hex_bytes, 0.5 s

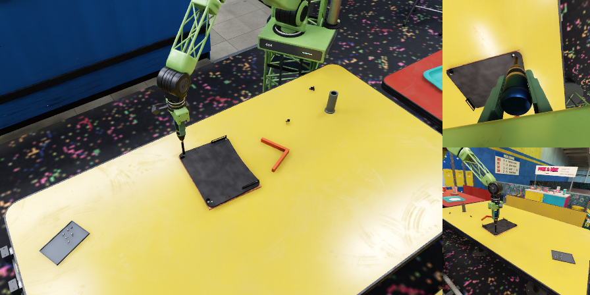R -191 1053 1063, -1 100 -1, -46 0 89, 36. Base. Camera 1971, -2 73 68, 100 3 0

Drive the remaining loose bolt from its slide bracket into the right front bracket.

81A7F7801800800800FFF800800800
